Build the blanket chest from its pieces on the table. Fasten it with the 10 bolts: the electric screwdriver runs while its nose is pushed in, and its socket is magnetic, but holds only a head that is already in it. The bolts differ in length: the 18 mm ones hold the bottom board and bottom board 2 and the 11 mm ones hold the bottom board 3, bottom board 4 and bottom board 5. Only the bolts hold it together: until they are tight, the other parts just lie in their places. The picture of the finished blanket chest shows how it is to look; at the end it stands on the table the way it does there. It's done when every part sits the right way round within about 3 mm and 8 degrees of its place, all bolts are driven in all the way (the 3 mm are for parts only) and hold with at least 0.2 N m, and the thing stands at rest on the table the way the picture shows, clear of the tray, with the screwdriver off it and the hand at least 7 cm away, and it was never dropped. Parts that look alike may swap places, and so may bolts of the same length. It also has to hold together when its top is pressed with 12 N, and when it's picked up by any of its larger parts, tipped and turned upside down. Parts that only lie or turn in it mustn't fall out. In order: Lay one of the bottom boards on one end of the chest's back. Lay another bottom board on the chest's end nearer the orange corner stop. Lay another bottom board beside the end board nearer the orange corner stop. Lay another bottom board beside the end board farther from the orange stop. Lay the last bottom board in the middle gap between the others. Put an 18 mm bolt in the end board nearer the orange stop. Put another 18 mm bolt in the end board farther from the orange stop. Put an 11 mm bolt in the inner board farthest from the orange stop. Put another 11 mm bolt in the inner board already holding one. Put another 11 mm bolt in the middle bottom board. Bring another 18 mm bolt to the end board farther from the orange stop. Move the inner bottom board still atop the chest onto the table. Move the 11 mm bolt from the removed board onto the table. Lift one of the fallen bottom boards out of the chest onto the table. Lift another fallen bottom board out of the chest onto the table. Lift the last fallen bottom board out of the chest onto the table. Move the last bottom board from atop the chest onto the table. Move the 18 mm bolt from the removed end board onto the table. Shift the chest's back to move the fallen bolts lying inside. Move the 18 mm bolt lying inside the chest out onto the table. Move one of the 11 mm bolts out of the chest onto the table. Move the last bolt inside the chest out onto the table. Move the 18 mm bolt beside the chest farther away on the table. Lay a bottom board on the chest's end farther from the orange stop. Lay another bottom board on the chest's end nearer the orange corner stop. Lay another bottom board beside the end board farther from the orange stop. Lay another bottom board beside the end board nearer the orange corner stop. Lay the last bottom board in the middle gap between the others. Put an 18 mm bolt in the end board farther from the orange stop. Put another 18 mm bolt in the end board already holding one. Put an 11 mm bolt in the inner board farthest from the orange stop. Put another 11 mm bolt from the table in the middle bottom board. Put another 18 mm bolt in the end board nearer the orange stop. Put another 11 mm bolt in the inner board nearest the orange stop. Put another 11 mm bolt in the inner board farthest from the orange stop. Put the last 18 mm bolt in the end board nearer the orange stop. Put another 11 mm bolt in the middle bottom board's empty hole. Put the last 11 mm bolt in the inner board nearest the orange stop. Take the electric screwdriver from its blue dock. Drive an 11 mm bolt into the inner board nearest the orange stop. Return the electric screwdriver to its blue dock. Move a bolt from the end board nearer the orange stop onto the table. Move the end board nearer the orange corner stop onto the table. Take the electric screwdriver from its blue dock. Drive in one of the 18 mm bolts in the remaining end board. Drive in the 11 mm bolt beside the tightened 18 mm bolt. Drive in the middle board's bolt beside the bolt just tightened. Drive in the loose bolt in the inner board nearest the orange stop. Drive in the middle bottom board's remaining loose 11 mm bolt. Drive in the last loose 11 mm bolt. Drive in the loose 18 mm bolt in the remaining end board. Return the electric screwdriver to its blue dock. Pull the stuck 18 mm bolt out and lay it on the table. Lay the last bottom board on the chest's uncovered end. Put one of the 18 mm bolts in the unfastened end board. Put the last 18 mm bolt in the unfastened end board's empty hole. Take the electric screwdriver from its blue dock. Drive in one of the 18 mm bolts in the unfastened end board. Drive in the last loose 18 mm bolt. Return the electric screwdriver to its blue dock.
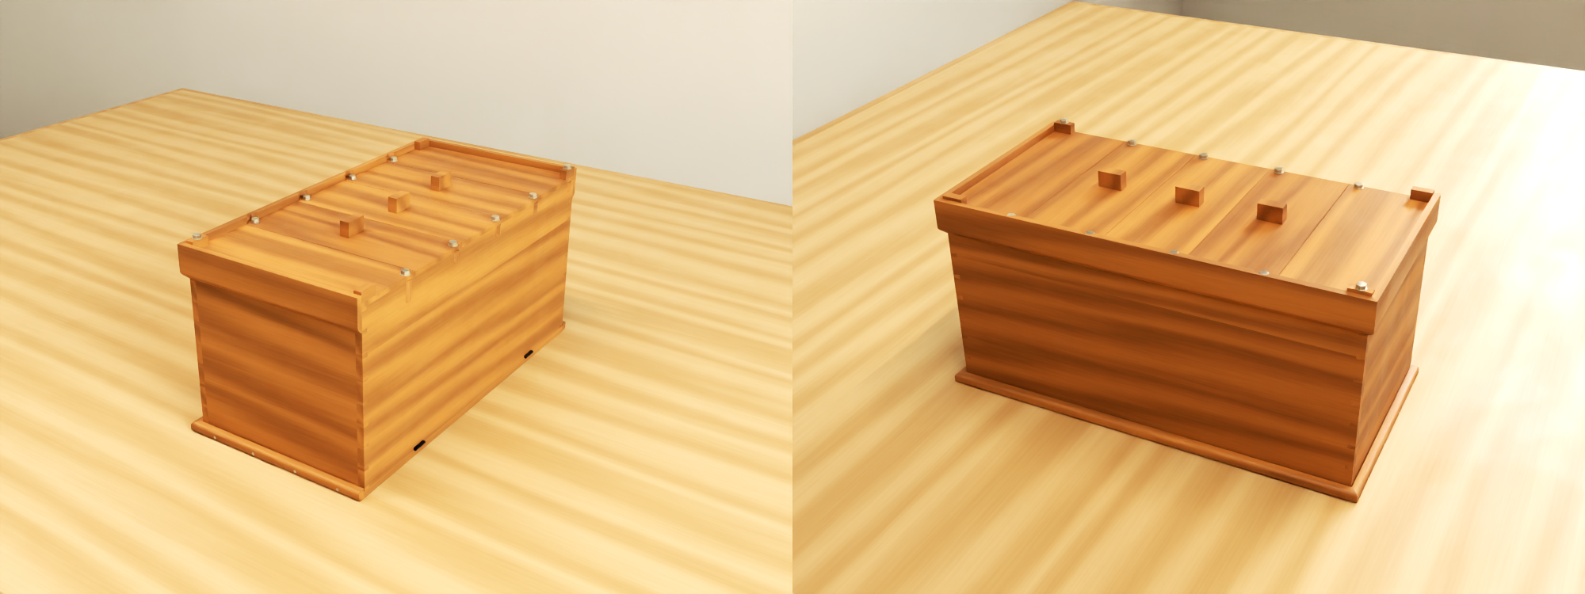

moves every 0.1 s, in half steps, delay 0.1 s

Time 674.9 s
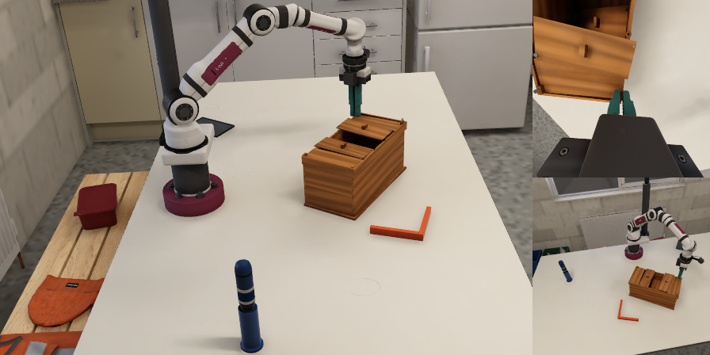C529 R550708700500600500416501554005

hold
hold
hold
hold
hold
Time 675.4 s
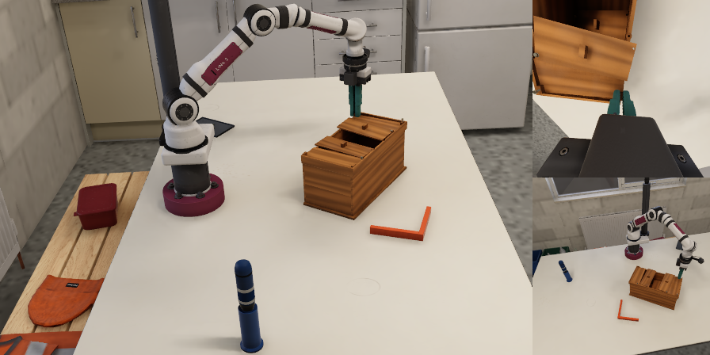C529 R550708700500600501416499554005

hold
hold
hold
hold
hold
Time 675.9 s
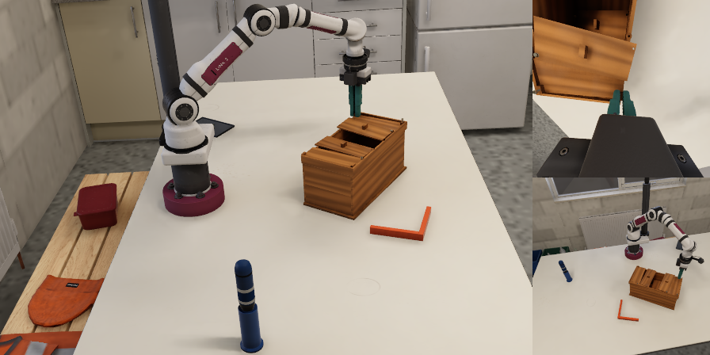C529 R550708700500600501416499554005

hold
hold
hold
hold
hold
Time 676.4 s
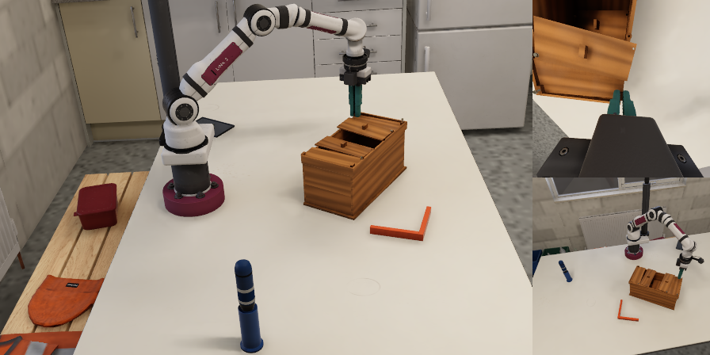C529 R550708700500600501416499554005

hold
hold
hold
hold
hold
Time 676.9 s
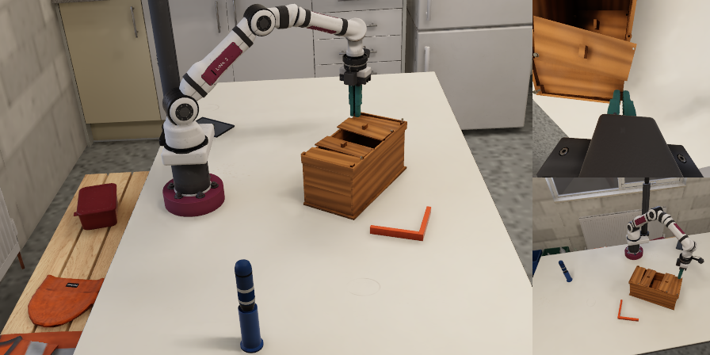C529 R550708700500600501416499554005

hold
hold
hold
hold
hold
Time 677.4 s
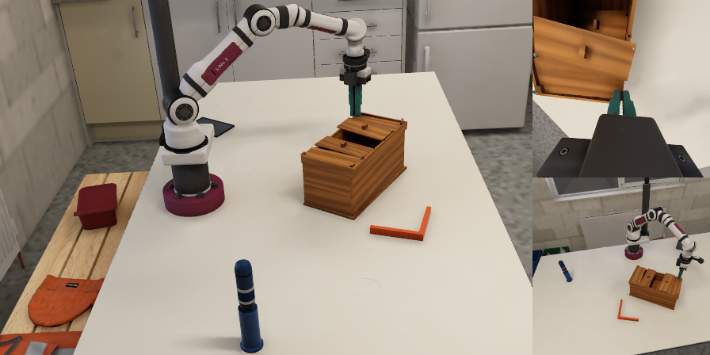C529 R550708700500600501416499554005

hold
hold
hold
hold
hold
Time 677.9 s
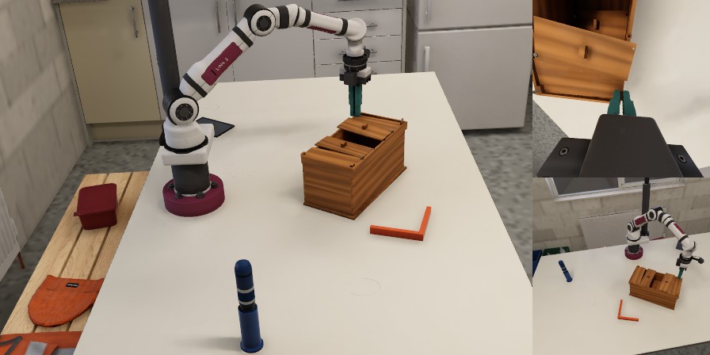C529 R550708700500600501416499554005

hold
hold
hold
hold
hold
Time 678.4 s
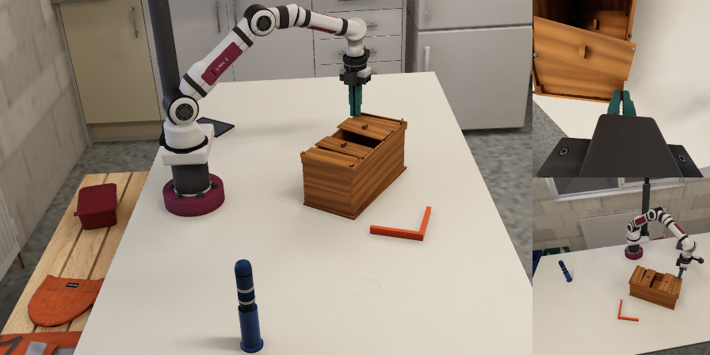C529 R550708700500600501416499554005

hold
hold
hold
hold
hold
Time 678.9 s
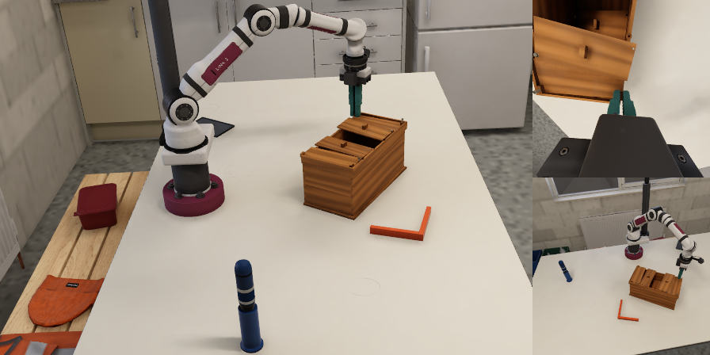C529 R550708700500600501416499554005

hold
hold
hold
hold
hold
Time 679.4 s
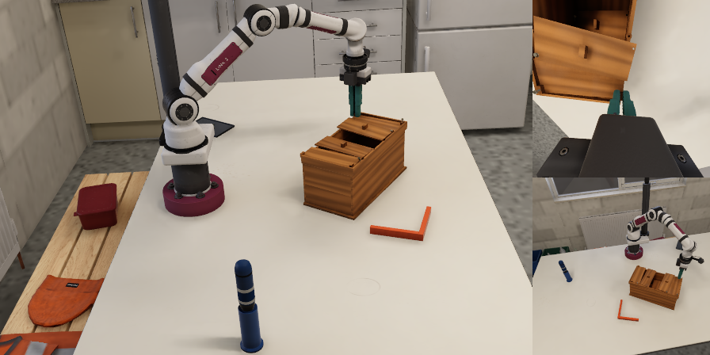C529 R550708700500600501416499554005

hold
hold
hold
hold
hold
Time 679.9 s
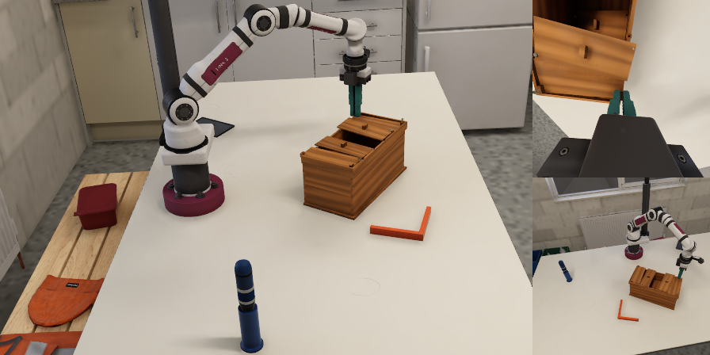C529 R550708700500600501416499554005

hold
hold
hold
hold
hold
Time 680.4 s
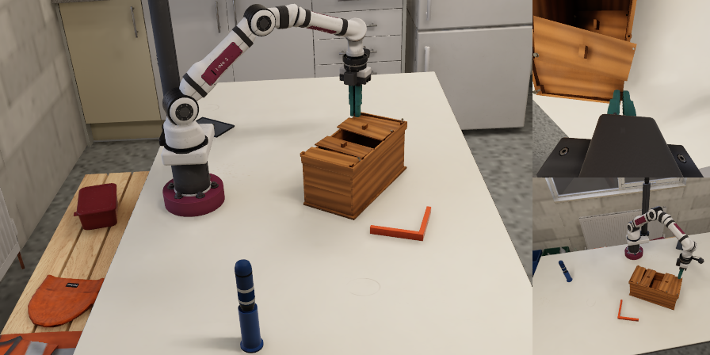C529 R550708700500600501416499554005

hold
hold
hold
hold
hold
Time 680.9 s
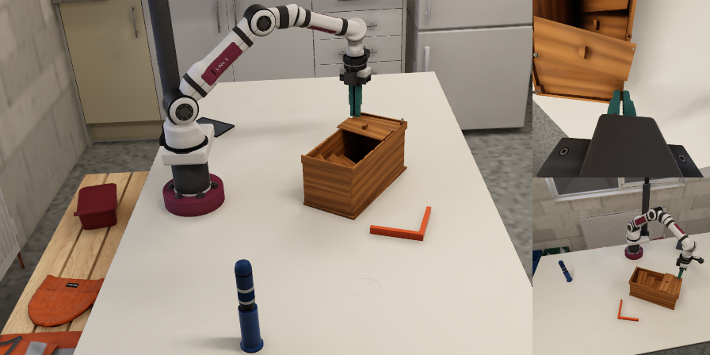C529 R550708700500600501416499554005

hold
hold
hold
hold
hold
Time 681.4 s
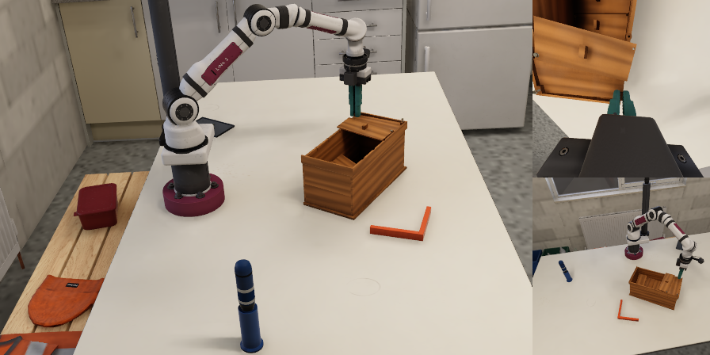C529 R550708700500600501416499554005

hold
hold
hold
hold
hold
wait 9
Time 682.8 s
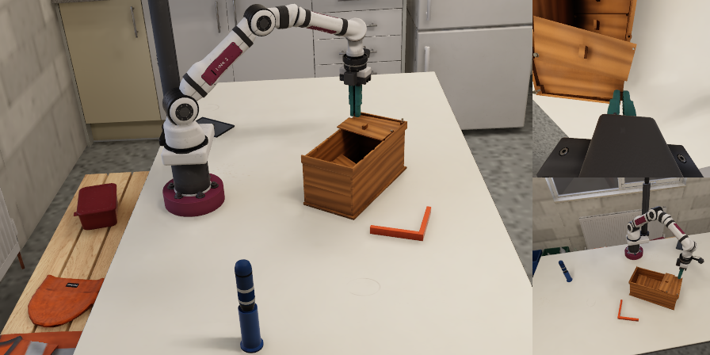C529 R550708700500600501416499554005

hold
hold
hold
hold
hold
hold
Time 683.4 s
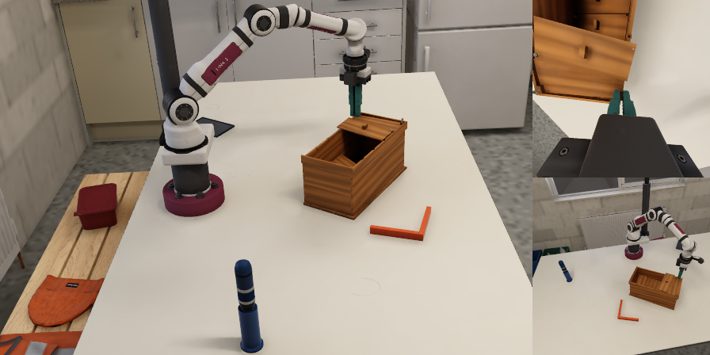C529 R550708700500600501416499554005

hold
hold
hold
hold
hold
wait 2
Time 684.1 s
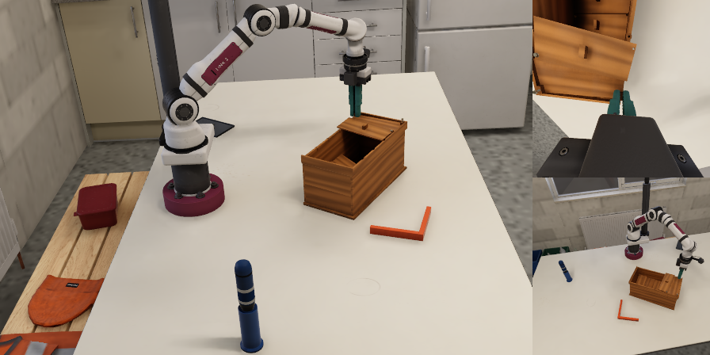C529 R550708700500600501416499554005

hold
hold
hold
hold
hold
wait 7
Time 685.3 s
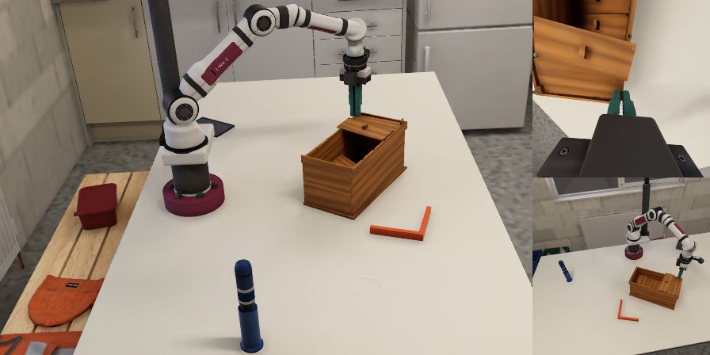C529 R550708700500600501416499554005

hold
hold
hold
hold
hold
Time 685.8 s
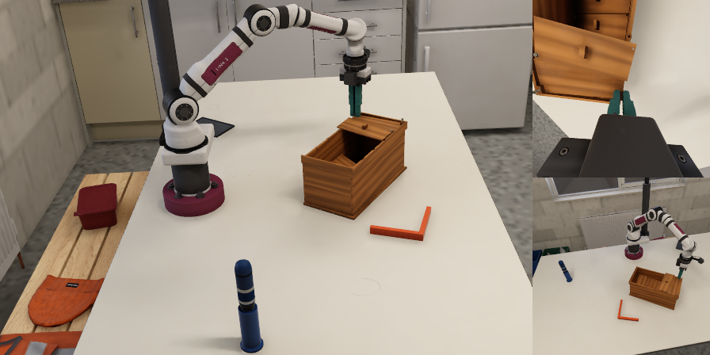C529 R550708700500600501416499554005

hold
hold
hold
hold
hold
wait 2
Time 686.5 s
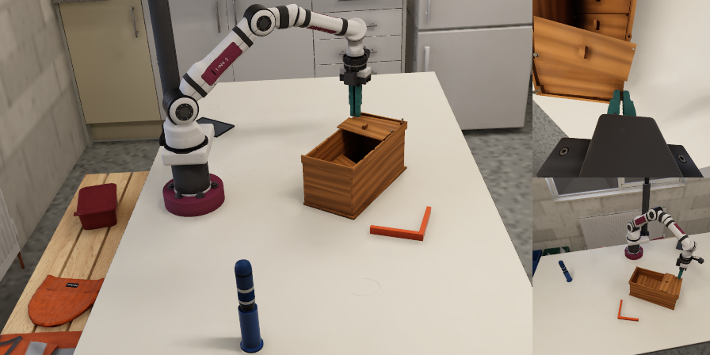C529 R550708700500600501416499554005

hold
hold
hold
hold
hold
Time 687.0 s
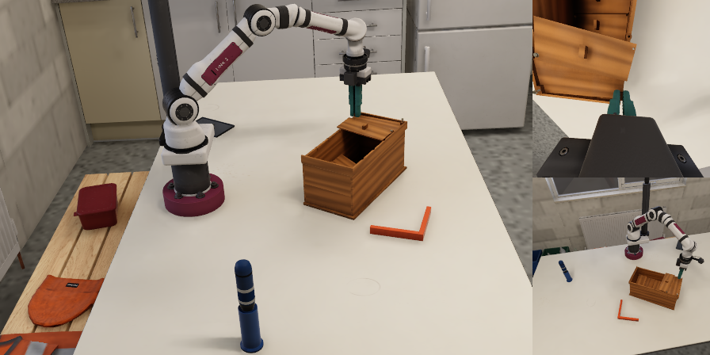C529 R550708700500600501416499554005

hold
hold
hold
hold
hold
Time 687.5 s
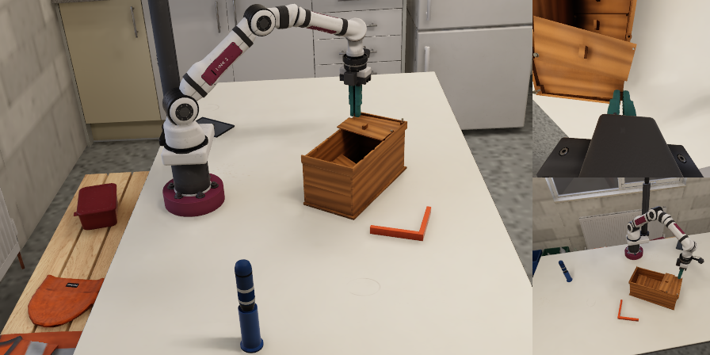C529 R550708700500600501416499554005

hold
hold
hold
hold
hold
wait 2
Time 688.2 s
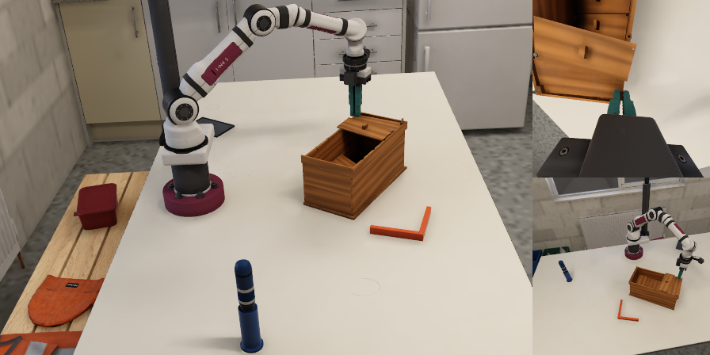C529 R550708700500600501416499554005

hold
hold
hold
hold
hold
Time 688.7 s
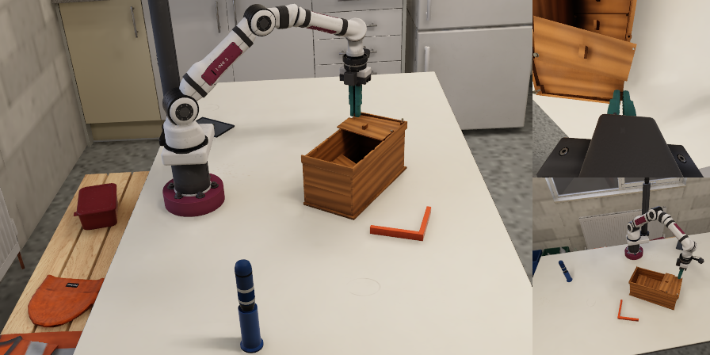C529 R550708700500600501416499554005

hold
hold
hold
hold
hold
hold
